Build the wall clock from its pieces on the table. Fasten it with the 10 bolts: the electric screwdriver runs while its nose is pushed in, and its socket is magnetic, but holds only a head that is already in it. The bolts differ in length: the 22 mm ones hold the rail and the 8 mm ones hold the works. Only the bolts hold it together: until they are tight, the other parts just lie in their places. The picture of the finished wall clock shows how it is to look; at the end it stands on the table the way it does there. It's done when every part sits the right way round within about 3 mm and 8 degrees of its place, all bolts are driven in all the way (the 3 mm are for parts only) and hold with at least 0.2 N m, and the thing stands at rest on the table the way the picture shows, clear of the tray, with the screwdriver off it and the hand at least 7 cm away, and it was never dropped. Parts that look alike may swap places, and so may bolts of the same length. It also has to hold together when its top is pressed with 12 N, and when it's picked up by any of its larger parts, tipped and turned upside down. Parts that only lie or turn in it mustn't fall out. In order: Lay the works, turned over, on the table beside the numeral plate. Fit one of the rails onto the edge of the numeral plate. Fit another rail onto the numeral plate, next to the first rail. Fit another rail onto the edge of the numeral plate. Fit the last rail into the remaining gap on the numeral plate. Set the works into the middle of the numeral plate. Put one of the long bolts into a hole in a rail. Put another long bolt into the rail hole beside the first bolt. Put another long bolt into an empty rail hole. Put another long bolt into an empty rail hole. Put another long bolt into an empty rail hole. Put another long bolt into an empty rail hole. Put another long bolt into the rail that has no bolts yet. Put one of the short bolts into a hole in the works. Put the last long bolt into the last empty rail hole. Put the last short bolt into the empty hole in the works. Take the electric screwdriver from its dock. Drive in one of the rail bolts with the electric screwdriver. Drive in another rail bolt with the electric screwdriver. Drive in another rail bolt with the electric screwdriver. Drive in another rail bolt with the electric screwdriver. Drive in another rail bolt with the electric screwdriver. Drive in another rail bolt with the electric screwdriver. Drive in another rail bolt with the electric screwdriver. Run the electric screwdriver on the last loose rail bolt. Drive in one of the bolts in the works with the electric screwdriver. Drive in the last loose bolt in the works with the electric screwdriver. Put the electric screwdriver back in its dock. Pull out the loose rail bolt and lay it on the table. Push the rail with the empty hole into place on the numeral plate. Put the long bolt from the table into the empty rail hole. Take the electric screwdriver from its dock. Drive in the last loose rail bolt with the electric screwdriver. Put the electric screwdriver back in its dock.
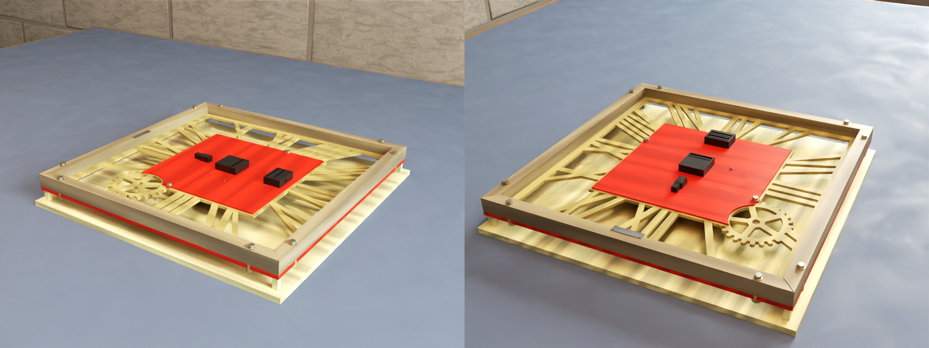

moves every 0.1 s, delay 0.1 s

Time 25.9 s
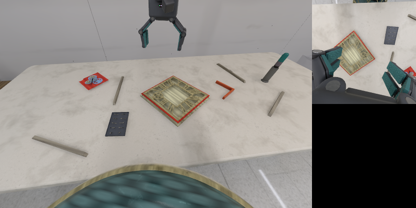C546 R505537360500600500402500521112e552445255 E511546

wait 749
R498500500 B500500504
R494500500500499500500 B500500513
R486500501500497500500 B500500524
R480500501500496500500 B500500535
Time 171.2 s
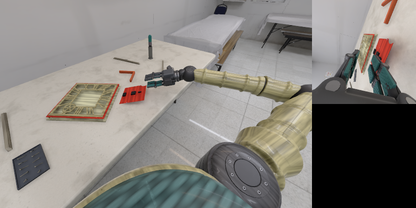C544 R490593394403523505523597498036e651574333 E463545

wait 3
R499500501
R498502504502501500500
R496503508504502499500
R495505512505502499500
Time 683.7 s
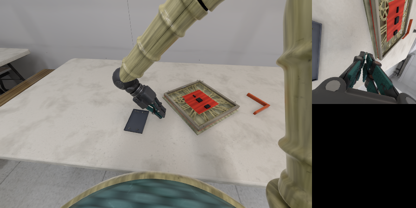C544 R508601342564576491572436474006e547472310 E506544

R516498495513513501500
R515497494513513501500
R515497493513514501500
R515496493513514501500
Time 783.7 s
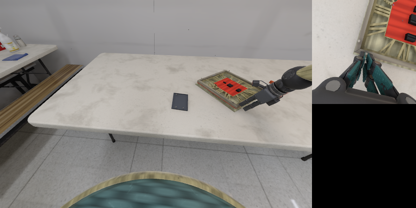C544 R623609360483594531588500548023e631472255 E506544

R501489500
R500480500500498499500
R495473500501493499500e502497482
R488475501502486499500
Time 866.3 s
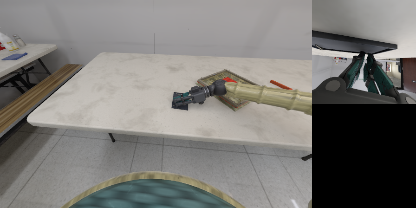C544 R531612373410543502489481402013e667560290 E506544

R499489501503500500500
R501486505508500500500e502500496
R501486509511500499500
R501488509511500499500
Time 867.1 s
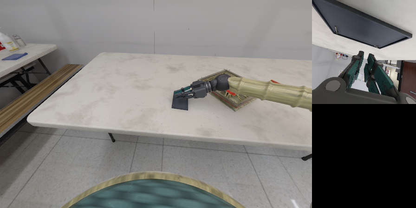C544 R532604377411543510488499401014e667558288 E506544

hold
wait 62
R500501498
R498505493
R496509489
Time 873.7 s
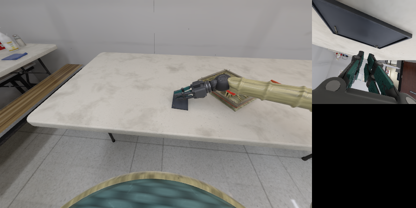C544 R532605376411543510488499401014e668558288 E506544

R495511487
R496511489
R498509494
R500508498
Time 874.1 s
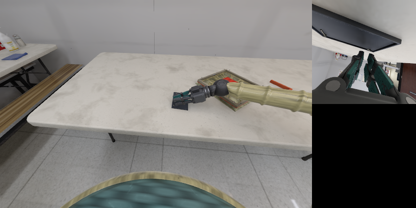C544 R530610372410543510488499401014e668560287 E506544

R500507500
R500506501
hold
hold
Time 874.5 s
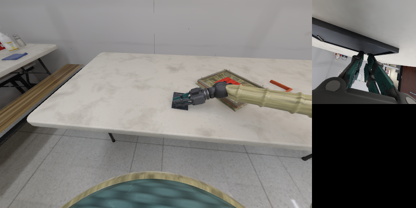C544 R530612372410543510488499401014e668561287 E506544

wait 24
R498500499
R496501499
R496501499
hold
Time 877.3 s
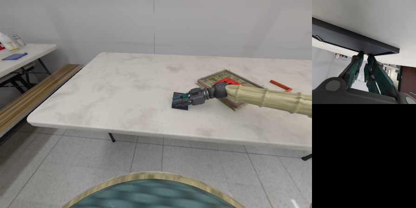C544 R529612372410543510488500401014e668561287 E506544

hold
hold
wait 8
R499500500500500500493
R499500500500500500493
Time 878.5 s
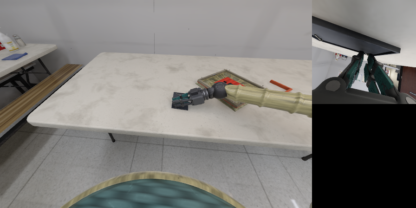C544 R529612372410543510488500401013e668561287 E506544

R499501500500500499487
R500500500
R500498500500500500500
R500500500
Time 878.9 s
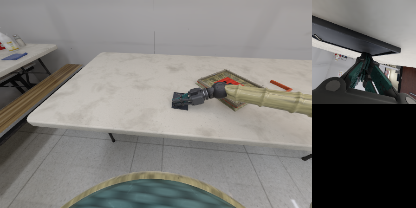C544 R529612372411544510488500401000e668560287 E506544

hold
R499499500
hold
hold
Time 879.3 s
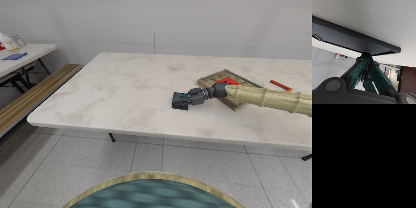C544 R529612372411544510488500401000e668560288 E506544

R500500500
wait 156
R500499500
R500491499
R500483499
R499486499e501498497
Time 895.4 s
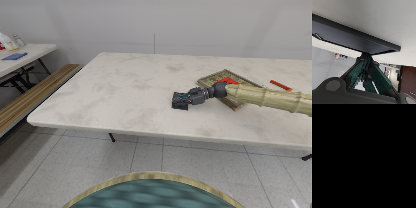C544 R529609372411544510488500401000e668558287 E506544

Re502507498
Re502512499
Re502512499
R500494500497501498514
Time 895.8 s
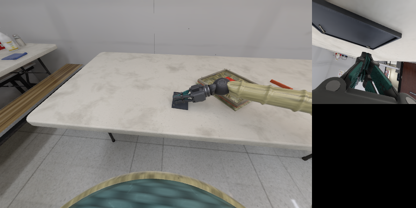C544 R529607372411544510488500401000e669562286 E506544

R500482503492504495513
R499479505486507492500e491464507
R499489506479510488500
R500498507476513485500
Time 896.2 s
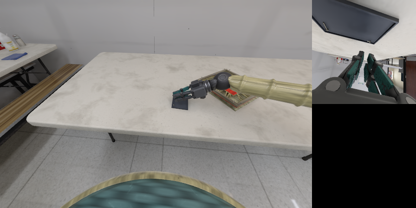C544 R530601373415553509480485403013e665548289 E506544

R500500508477515484500
R500500508478516484500e472448517
R500500508478517484500
R501500508480518483500
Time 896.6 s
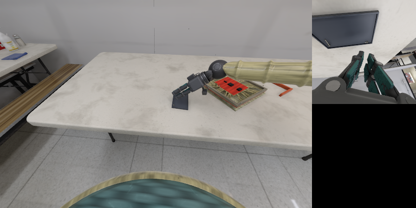C544 R530601377431572505454461420013e654527296 E506544

R500500507481519482500
R500499506482521482500
R500499507484522482500e453451512
R501499507486522482500
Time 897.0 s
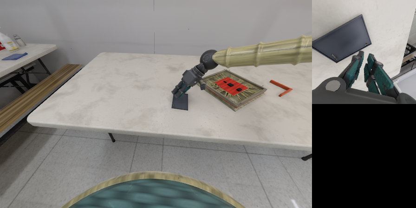C544 R530601380451587499424457451013e636505302 E506544

R500500508487522482500
R500500508488523482500
R500499507489524481500
R500498507491524481500
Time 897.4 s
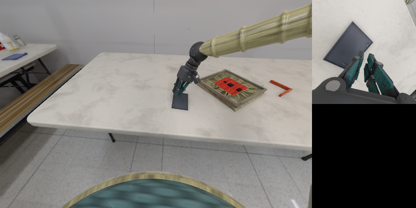C544 R531601383474596494404473488013e612487306 E506544

R500498507493524480500e435471508
R500499507494524480500
R500499507496524480500
R500499506498524480500
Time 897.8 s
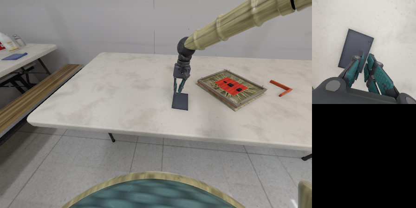C544 R532601386499599488403502526013e584476310 E506544

R500498506499524479500
R501498507500524479500
R501498507502523479500e433499503
R501498507504522478500
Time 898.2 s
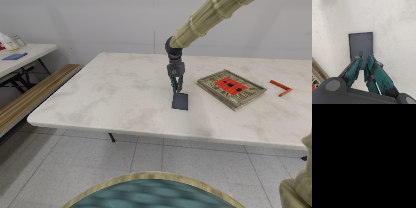C544 R532600389523596482424529558013e555473311 E506544

R500499507505522478500
R499499507507522478500e446512506
R499499507508521478500e468516512
R501499507509520477500e483518516
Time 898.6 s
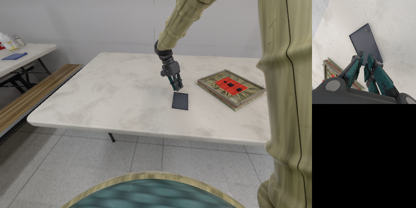C544 R533599392547586478460543581013e533477314 E506544

R501499506510519477500e489520518
R500499506512518477500e492521518
R501499506513517477500e494522519
R502499507514516476500e496523520
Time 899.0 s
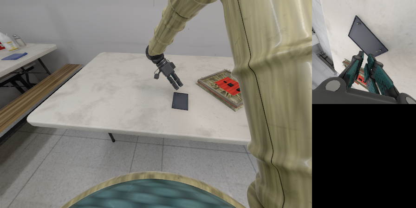C544 R533597395566570474499536593013e530486322 E506544

R501499507515514476500e498524521
R500504507515512477500e491525518
R501512507515511480500e480527516
R501518505511507485500e488526516
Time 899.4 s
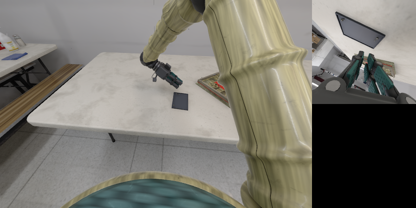C544 R533598398581551471527510596013e525496330 E506544

R501519502505503492500e502520515
R501515499
R500507499
hold
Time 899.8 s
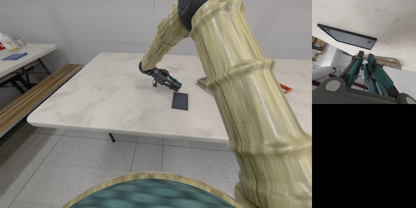C544 R534605399585544471533500594013e525502334 E506544

hold
R501501500
hold
hold
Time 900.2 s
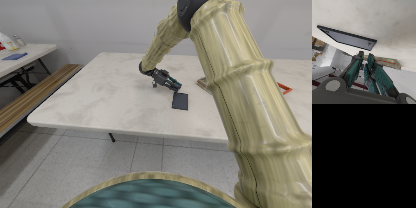C544 R534606399585544471532500595013e526502334 E506544

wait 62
R500500500500500500503
R500503499504500499500
R500507498509501497495
R499509496511501496500
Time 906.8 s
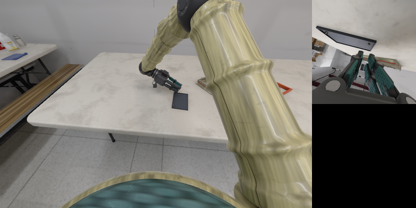C544 R534607399585544472533496594016e524502333 E506544

R499510496511500496500e491500497
R499509498508500498500
R499508499503500499500
hold
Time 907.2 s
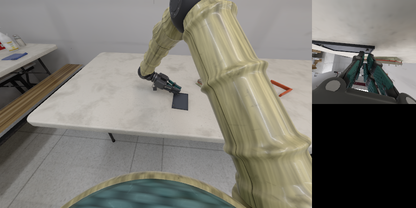C544 R533611397587543477533482593011e521503333 E506544

hold
R501500500
hold
hold
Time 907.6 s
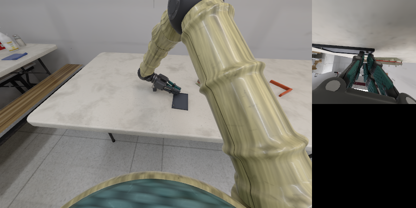C544 R533612397588543478533482593011e520503333 E506544

hold
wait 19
R500500500500500500503
hold
R500499500500500500495
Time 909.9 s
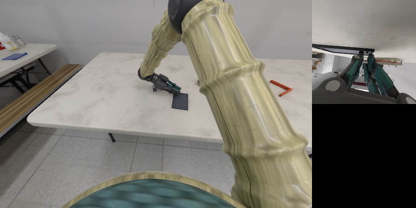C544 R534612397588543478533482593014e520503333 E506544

hold
hold
hold
R500500499
R499501498e505500501
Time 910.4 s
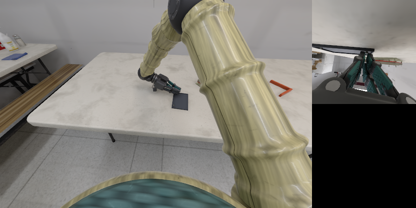C544 R534612397588543478533482593007e520503333 E506544

R499501497e510500503
R499501496e512500503
R499501495e511500503
R499501496
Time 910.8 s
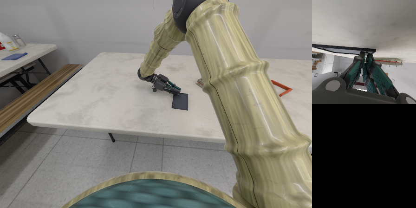C544 R533612396588543478533482593007e525503334 E506544

R499501497
hold
R499500499500500500504
hold
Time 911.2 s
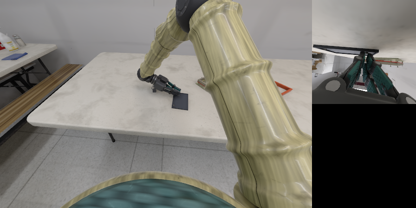C544 R533612395588543478533482593007e525503334 E506544

R500499500500500501506
R500495500499500501500
R500490500498500501500
R499488501493500502500e509498501
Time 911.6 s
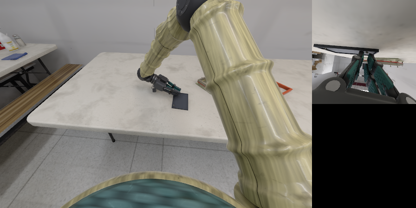C544 R533610395587543477533483593013e525501333 E506544

R500489502489500503500
R501493503489500503500
R501494502492501503500
R500497501496501502500
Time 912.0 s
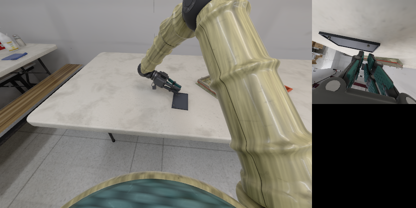C544 R533606396585544471533497594013e530502334 E506544

hold
R500500500
hold
hold
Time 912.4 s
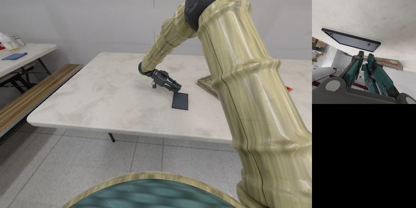C544 R533606396584544470534500594013e530502335 E506544

hold
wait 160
R500505500499498500500
R500512500499497500500e500506504
R499513500500498500500
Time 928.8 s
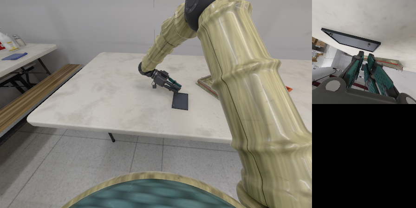C544 R533607396585544471532500595013e530503336 E506544

R499510500501498500500
R500507500
R500506499
R501504500
